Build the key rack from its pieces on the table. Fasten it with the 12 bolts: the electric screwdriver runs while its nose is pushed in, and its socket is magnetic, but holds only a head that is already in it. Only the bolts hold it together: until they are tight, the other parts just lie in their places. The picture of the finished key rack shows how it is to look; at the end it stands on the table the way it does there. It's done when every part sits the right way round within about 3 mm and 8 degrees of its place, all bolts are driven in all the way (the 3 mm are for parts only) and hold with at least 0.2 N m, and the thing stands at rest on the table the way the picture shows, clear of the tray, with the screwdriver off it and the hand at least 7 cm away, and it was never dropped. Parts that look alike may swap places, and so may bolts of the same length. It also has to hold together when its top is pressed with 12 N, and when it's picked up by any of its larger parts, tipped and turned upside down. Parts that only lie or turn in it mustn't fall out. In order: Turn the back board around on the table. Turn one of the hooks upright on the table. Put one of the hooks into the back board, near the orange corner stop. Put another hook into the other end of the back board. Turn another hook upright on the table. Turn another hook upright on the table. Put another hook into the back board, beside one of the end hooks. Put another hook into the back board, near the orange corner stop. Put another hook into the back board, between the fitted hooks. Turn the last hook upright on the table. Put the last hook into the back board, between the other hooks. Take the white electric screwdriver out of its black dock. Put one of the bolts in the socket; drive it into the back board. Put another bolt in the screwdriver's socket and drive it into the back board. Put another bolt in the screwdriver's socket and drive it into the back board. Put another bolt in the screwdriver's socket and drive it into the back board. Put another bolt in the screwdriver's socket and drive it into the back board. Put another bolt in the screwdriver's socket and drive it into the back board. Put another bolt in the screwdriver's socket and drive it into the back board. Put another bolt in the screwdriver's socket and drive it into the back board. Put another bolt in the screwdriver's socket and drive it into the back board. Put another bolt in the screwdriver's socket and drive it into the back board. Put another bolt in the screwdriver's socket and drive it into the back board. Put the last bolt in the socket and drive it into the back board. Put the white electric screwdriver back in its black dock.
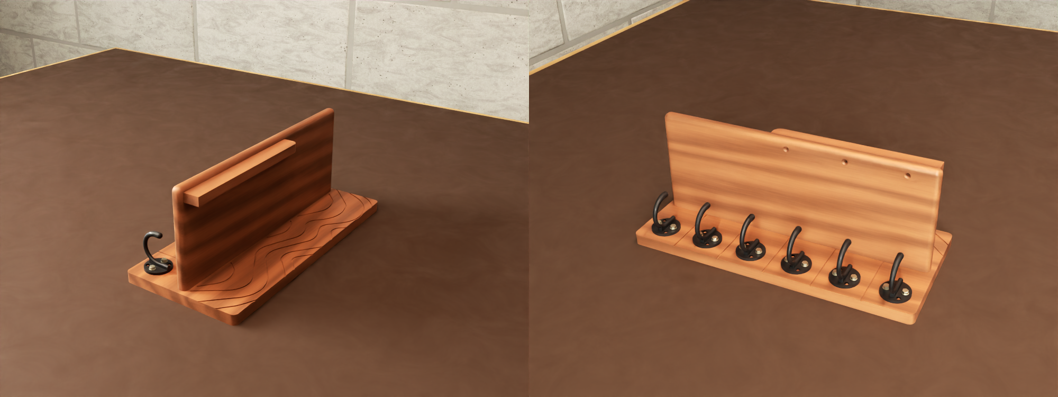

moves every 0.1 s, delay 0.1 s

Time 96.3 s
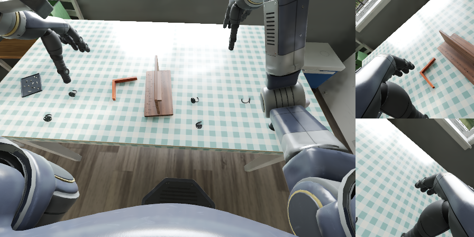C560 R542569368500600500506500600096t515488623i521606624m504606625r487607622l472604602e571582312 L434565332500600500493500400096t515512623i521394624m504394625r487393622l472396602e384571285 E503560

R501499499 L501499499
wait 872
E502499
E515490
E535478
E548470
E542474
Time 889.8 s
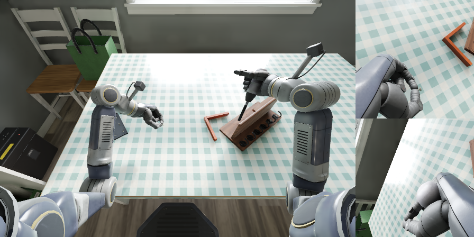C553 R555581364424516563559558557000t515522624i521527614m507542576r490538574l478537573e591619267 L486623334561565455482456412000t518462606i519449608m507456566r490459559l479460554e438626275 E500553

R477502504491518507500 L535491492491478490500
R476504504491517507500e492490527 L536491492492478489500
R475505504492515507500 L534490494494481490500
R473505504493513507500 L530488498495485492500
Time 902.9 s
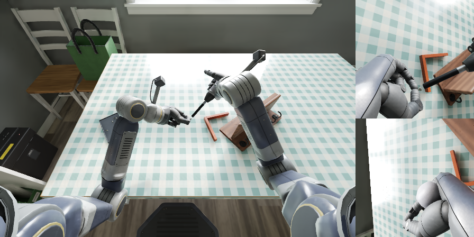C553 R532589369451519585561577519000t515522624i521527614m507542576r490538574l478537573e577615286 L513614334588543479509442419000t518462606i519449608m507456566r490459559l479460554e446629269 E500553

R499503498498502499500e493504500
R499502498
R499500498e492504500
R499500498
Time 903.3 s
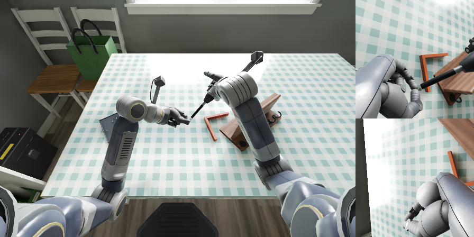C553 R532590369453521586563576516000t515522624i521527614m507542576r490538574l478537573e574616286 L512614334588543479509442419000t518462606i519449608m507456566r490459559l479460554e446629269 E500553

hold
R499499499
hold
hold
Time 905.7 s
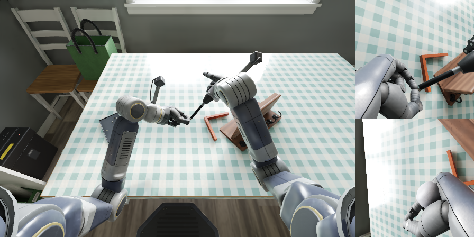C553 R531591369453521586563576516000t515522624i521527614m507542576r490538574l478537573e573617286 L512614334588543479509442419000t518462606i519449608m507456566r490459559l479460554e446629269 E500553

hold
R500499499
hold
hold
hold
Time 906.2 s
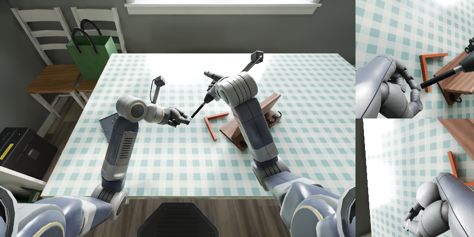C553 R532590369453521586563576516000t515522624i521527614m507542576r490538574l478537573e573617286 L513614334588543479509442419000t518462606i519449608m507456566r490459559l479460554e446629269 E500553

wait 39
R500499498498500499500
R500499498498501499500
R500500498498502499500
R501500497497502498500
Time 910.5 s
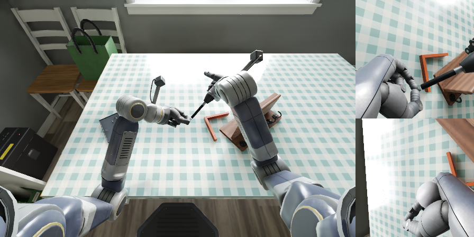C553 R532590369454522586564576515000t515522624i521527614m507542576r490538574l478537573e573617287 L513614334588543479509442419000t518462606i519449608m507456566r490459559l479460554e446629269 E500553

R501500497497502498500
R500500498
R498500499
hold
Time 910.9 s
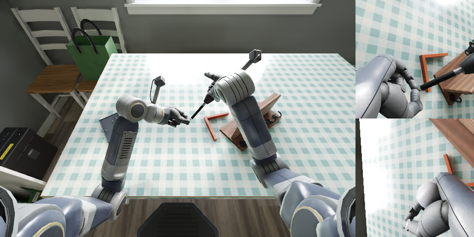C553 R533591368456525586565575511000t515522624i521527614m507542576r490538574l478537573e572616288 L513614334588543479509442419000t518462606i519449608m507456566r490459559l479460554e446629269 E500553

R499499498
R499499498
hold
R498499499
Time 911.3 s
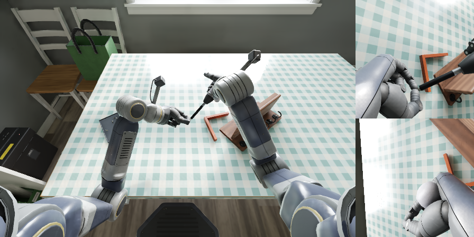C553 R532591368456525586565575511000t515522624i521527614m507542576r490538574l478537573e572616288 L512614334588543479509442419000t518462606i519449608m507456566r490459559l479460554e446629269 E500553

R498498499
R500498498
R501499497
Ri504484486
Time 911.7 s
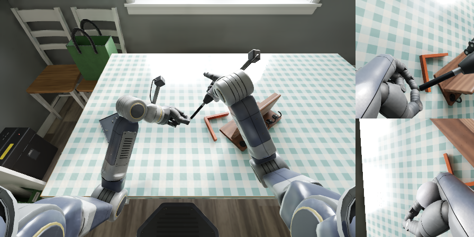C553 R532591368456525586565575511000t515522624i521527614m507542576r490538574l478537573e572616288 L513614334588543479509442419000t518462606i519449608m507456566r490459559l479460554e446629269 E500553

R500500499
R499500500
hold
hold
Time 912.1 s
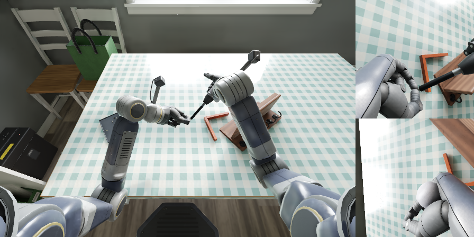C553 R532591368456525586565575511000t515522624i521528615m507542576r490538574l478537573e572616288 L512614334588543479509442419000t518462606i519449608m507456566r490459559l479460554e446629269 E500553

R500498498
R499498497
R499498497501499501500
R497498498504496503500
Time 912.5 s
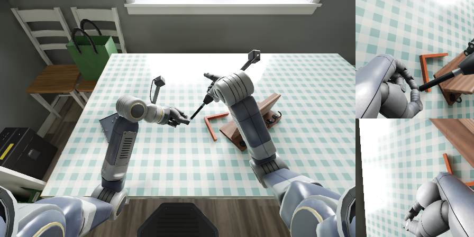C553 R532591368456525586565575512000t515522624i521528615m507542576r490538574l478537573e572616288 L512614334588543479509442419000t518462606i519449608m507456566r490459559l479460554e446629269 E500553

R498498498504496503500
R501503499495504497500
R503505500489510492500e490488521
R499501500496504496500
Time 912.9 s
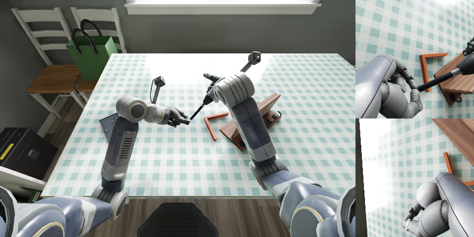C553 R532592368457527586566575510000t515522624i521528615m507542576r490538574l478537573e572617287 L512614334588543479509442419000t518462606i519449608m507456566r490459559l479460554e446629269 E500553

R497497499503497502500e495508492
R500497498504497503500
R502497498
R503497499
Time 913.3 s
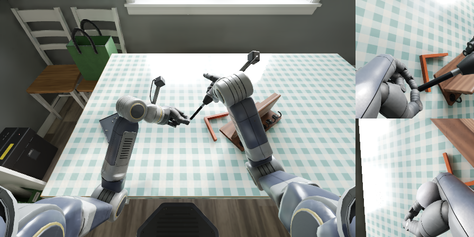C553 R532592368456525586565575512000t515522624i521528614m507542576r490538574l478537573e569618287 L512614334588543479509442419000t518462606i519449608m507456566r490459559l479460554e446629269 E500553

R502497500
R501497500
hold
hold
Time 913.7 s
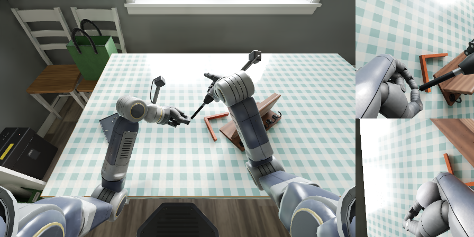C553 R532591368456525586565575512000t515522624i521527614m507542576r490538574l478537573e569618287 L513614334588543479509442419000t518462606i519449608m507456566r490459559l479460554e446629269 E500553

hold
hold
hold
hold
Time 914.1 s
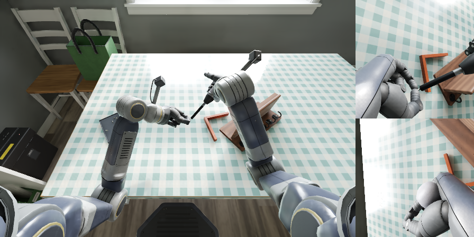C553 R533591368456525586565575512000t515522624i521527614m507542576r490538574l478537573e569618287 L513614334588543479509442419000t518462606i519449609m507456566r490459559l479460554e446629269 E500553

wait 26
Li501503498
hold
hold
hold
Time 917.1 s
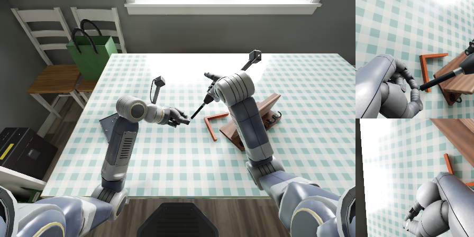C553 R533591368456525586565575512000t515522624i521527614m507542576r490538574l478537573e569618287 L513614334588543479509442419000t518462605i520449608m507456566r490459559l479460554e446629269 E500553

hold
Lt500498499
hold
hold
hold
hold
hold
hold
hold
hold
hold
Ri503485486
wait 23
Li500504497
hold
hold
Li501503498
Lt501498499
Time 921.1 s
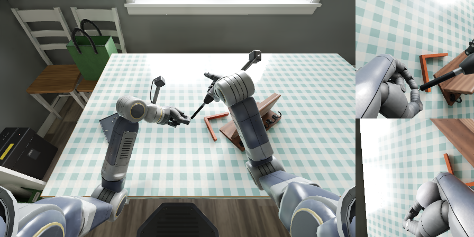C553 R532591368456525586565575512000t515522624i521527614m507542576r490538574l478537573e569618287 L513614334588543479509442419000t518462606i519449608m507456566r490459559l479460554e446629269 E500553

hold
hold
hold
hold
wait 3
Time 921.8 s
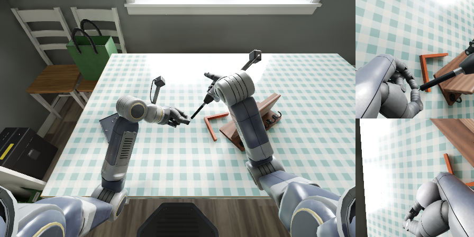C553 R533591368456525586565575512000t515522624i521527614m507542576r490538574l478537573e569618287 L513614334588543479509442419000t518462606i520449608m507456566r490459559l479460554e446629269 E500553

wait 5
Li500502499
Lt500499500i500501500
Lt500501500i500499500
Lt500503500i500497500
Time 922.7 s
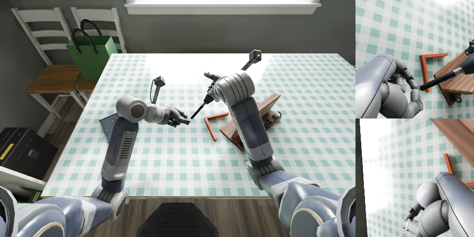C553 R533591368456525586565575512000t515522624i521527614m507542576r490538574l478537573e569618287 L513614334588543479509442419000t518462606i519449609m507456566r490459559l479460554e446629269 E500553

Lt500505500i500496500
Lt500507500i499490500m500500502r500500501l500500501
Lt500506502i499491500m500501504r500500502l500501502
Lt500502501m500501505l500502503
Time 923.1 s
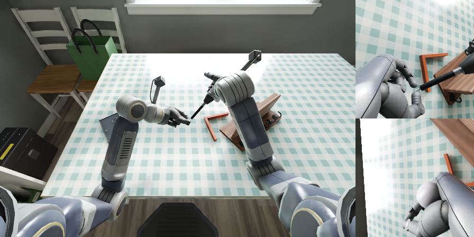C553 R533591368456524586565575512000t515522624i521527614m507542576r490538574l478537573e569618287 L513614334588543479509442419005t518468606i519441608m507456568r490459560l479460554e446629269 E500553

Lt499500500m500500505r500500502l501502503
Li499499499r500500502
R502498500 L498501498r500500502l501500502
R506494503 L494505494m499500501r500500502
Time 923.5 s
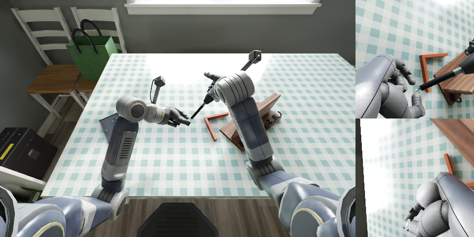C553 R533591368456524586565575512000t515522624i521527614m507542576r490538574l478537573e569618287 L512614334588543479509442419007t517469606i518437608m507456573r490459563l479462558e446629269 E500553

R511490504 L488509492501500501500r500500502
R516489497500498499500 L478511493501502504500r500500502l500499501
R521491490501495497500 L468510495502505507500
R526492488503491496500e517506484 L459509499504506509500r500501501
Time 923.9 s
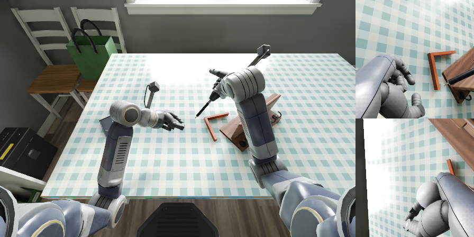C553 R538588368455524586566574514000t515522624i521527614m507542576r490538574l478537573e571617287 L505618331586546478509443418007t517469606i518437607m506456574r490459565l479461559e446631264 E500553

R527493490505487494500 L455509503504507511500t500498500i500501500r500501501
R527494492506484493500 L454510506504508512500t500498499i500502499m500500499r500501499l500500499
R525494493508483493500 L454511508505508513500t500497499i500503499m500500497r500500497l500500497
R524494493509482493500 L454510509506508513500e487497509
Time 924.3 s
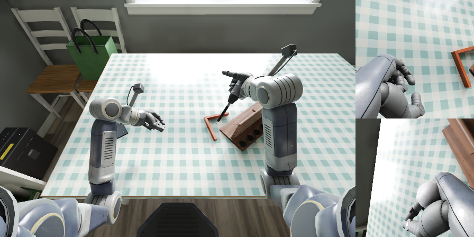C553 R548585365442522578567567530000t515522624i521527614m507542576r490538574l478537573e578620278 L488623333576559473509449414006t517468606i518437607m506456574r490460566l479461559e443630265 E500553

R522494492510481493500 L455509508506508512500m500500497r500500497l501500497
R522495491511480493500e509506476 L455508507507508512500t500499500i500501500m500500497r500500497
R523497489512479494500 L455508506507508512500i500501500m500500497l500499498
R525498486513478495500 L454508507507508512500t500499500i500501500m500500497r500499498
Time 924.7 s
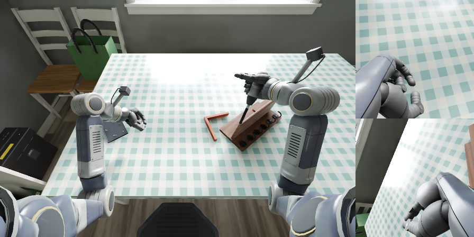C553 R557583361424518562561554559000t515522624i521527614m507542576r490538574l478537573e581624267 L467628337560574471507459409002t517465605i518440607m506456569r490460562l479461556e438629268 E500553

R526499484514478496500 L455508507508508512500t500498500i500501500l500499499
R527501483514477497500 L455509508508508512500t500501501i500499501m500499504r500500504l500500503
R529503483515477498500 L455509509509508511500i500499501r500500504
R532505483516476500500 L455510508509508511500m500499504r500500504l500500503
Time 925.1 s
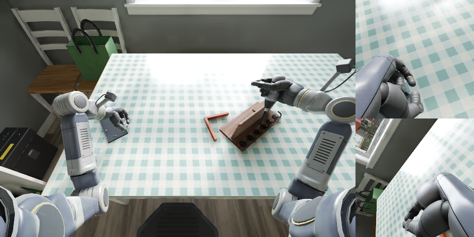C553 R570583353407511534536533587000t515522624i521527614m507542575r490538574l478537573e583624261 L444633341541588475501472404002t517465606i518440607m506456569r490460562l479460556e433628269 E500553

R534508484515476501500 L455511507509508511500m500500502r500500502l500500502
R536510487515476502500 L456511506509508510500m500500502r500500502
R534511493515477503500 L458512505509507509500
R523513503512482503500 L465515505508506508500m500500502l500501501
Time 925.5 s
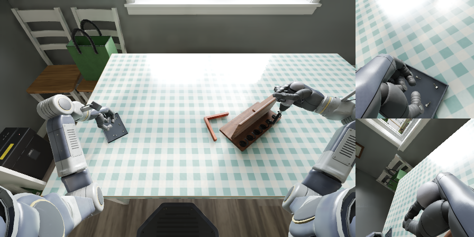C553 R585587346400504501501511599000t515522624i521527614m507542575r490538574l478537573e591620264 L424638345524596484492485401003t517466606i518440608m506456572r490459566l478460559e429627268 E500553

R510516510508488502500 L474518503506505506500
R500519509504493501500 L485519501504502503500m500501501
R496521504 L495517499l501500500
R496520500 L500510498
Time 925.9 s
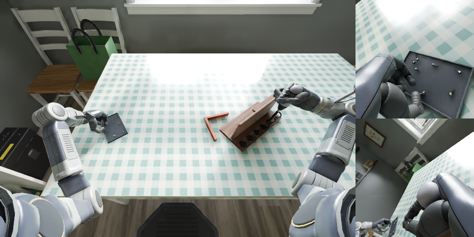C553 R590595349401500485485500599000t515522624i521527614m507542575r490538574l478537573e596612272 L415646347517598490488492401003t517466606i518440608m506456574r490459566l478461559e429628265 E500553

R498516499
R499509499
hold
hold
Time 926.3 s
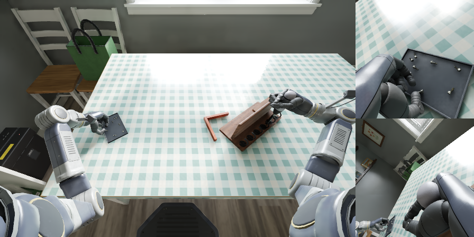C553 R589601349401500485485501599000t515522624i521527614m507542575r490538574l478537573e595614272 L415647347517598490488492401003t517466606i518440608m506457574r490459566l479461559e430629264 E500553

hold
hold
R499498499501500498500
hold
hold
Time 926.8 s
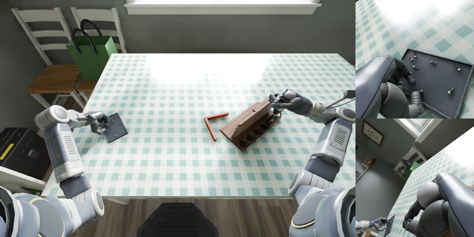C553 R589601349401501485485500599000t515522624i521527614m507542575r490538574l478537573e595614272 L415647347517598490488492401003t517466606i518440608m506457574r490459566l479461559e430629264 E500553

hold
hold
hold
hold
Rt509526492
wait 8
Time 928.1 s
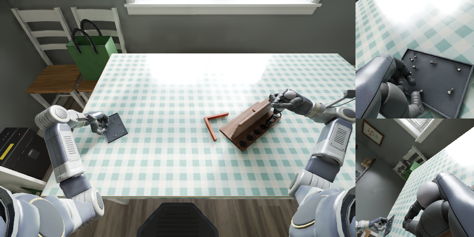C553 R589601349401501485485500599000t515522624i521527614m507542575r490538574l478537573e595614272 L415647347517598490488492401003t517466606i518440608m506457574r490459566l479461559e430629264 E500553

hold
hold
hold
hold
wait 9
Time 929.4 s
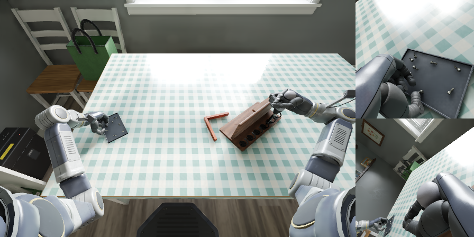C553 R589601349401501485485500599000t515522624i521527614m507542575r490538574l478537573e595614272 L415647347517598490488492401003t517466606i518440608m506457574r490459566l479461559e430629264 E500553

hold
hold
hold
hold
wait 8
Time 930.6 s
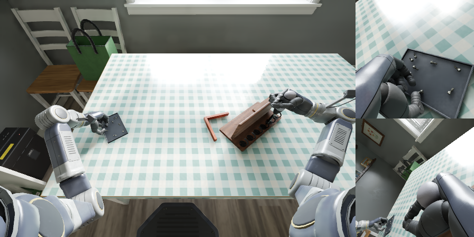C553 R589601349401501485485500599000t515522624i521527614m507542575r490538574l478537573e595614272 L415647347517598490488492401003t517466606i518440608m506457574r490459566l479461559e430629264 E500553

hold
hold
hold
hold
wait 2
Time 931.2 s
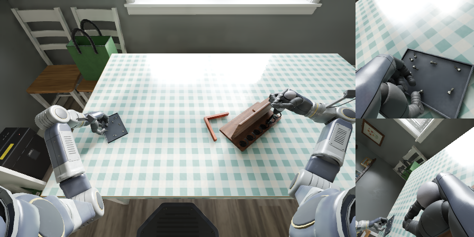C553 R589601349401501485485500599000t515522624i521527614m507542575r490538574l478537573e595614272 L415647347517598490488492401003t517466606i518440608m506457574r490459566l479461559e430629264 E500553

hold
hold
hold
hold
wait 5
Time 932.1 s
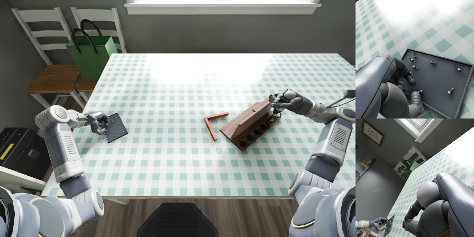C553 R589601349401501485485500599000t515522624i521527614m507542575r490538574l478537573e595614272 L415647347517598490488492401003t517466606i518440608m506457574r490459566l479461559e430629264 E500553

hold
hold
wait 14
R499499498500500500500 L500501498500502500500
L501503497500504500500
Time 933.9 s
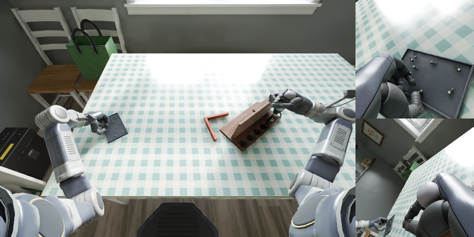C553 R589601349401501485485500599000t515522624i521527614m507542575r490538574l478537573e595614272 L415647347517598490488492401003t517466606i518440608m506457574r490459566l479461559e430629264 E500553

R499500498500500500500 L501504497
R498501497500500500500 L500505498500501500500
R498501497 L500504499
R499500497 L500504499
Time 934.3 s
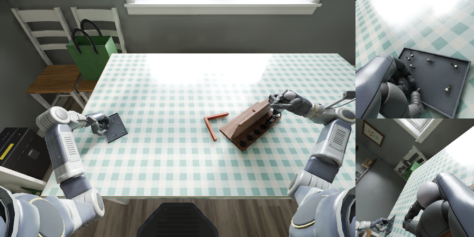C553 R589602349401500485485501599000t515522624i521527614m507542575r490538574l478537573e594614271 L415649346516598489484492402003t517466606i518440608m506457574r490459566l479461559e430629263 E500553

R499501499e503500498 L500504499
R498501502
R498500504 Lt500501502
R499500503
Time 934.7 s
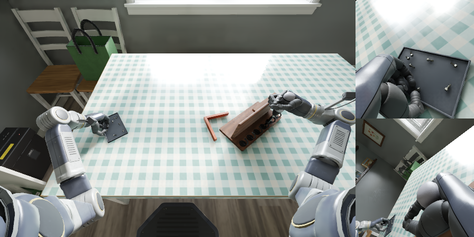C553 R589602349401500485485500599000t515522624i521527614m507542575r490538574l478537573e595614271 L415649346516598489484492402002t518465605i518440608m506457574r490459566l479461559e430629264 E500553

R501499498500500500500
R501498494
hold
R500498499 Lt500501503
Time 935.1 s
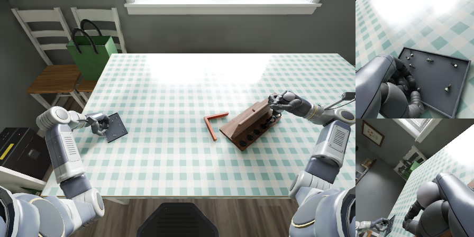C553 R589603349401499485485501599000t515522624i521527614m507542575r490538574l478537573e595614271 L415649346516598489484492402003t518466605i518440608m506457574r490459566l479461559e430629264 E500553

R499499502
R496499503
hold
R496498500 Lt500502503
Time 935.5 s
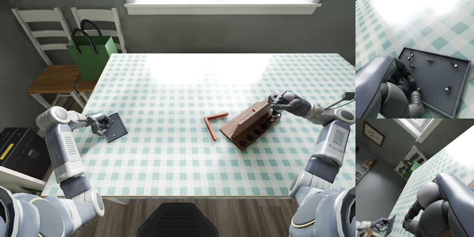C553 R589603349401499485485501599000t515522624i521527614m507542575r490538574l478537573e595614272 L415649346516598489484492402003t518466606i518440608m506457574r490459566l479461559e430629264 E500553

R498498497
R500499494
R500499496
R499498500 Lt499502503
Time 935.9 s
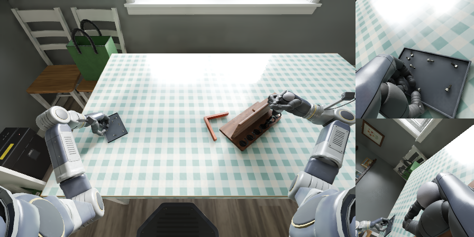C553 R589603348401500485485501599000t515522624i521527614m507542575r490538574l478537573e594615271 L415649346516598489484492402003t518466606i518440608m506457574r490459566l479461559e430629264 E500553

R499499501
R498500500
hold
hold
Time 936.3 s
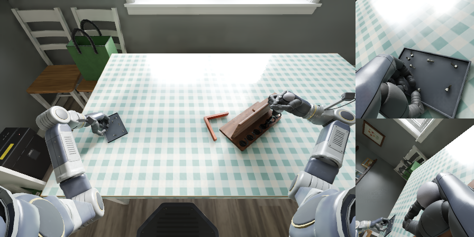C553 R589603349401499485485500599000t515522624i521527614m507542575r490538574l478537573e594614271 L415649346516598489484492402003t517466606i518440608m506457574r490459566l479461559e429629264 E500553

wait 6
Lt500502502
hold
hold
hold
hold
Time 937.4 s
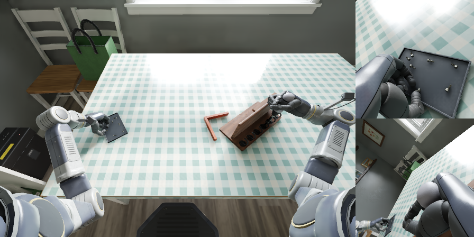C553 R589603349401500485485500599000t515522624i521527614m507542575r490538574l478537573e594614271 L415649346516598489484492402003t518466606i518440608m506457574r490459566l479461559e430629264 E500553

Lt500502501
hold
hold
hold
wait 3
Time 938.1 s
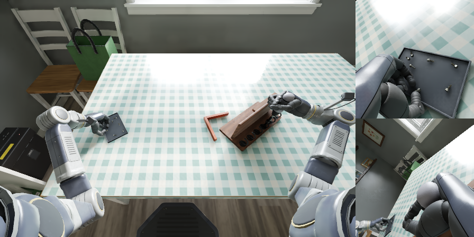C553 R589603349401500485485501599000t515522624i521527614m507542575r490538574l478537573e594614271 L415649346516598489484492402003t518466605i518440608m506457574r490459566l479461559e430629264 E500553

Lt499501501
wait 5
Lt500500501
R499499499
R499501499
R499502499
